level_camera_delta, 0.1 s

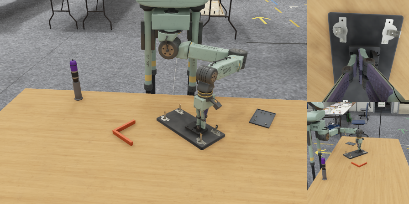R 216 735 1082, 0 100 0, -75 0 -66, 2. Base. Camera 788, 0 50 87, 100 1 0

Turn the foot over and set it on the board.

R500501501500500500498
